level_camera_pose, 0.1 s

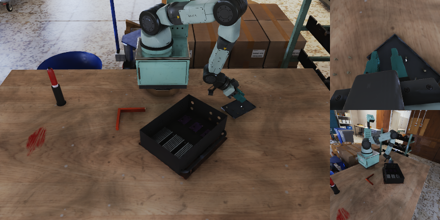R 382 853 1026, 76 64 1, 1 1 -100, 26. Camera 897, 0 67 74, 100 0 0
R596713507576564501501501400026

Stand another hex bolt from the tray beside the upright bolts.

R595713502581559496494500400026
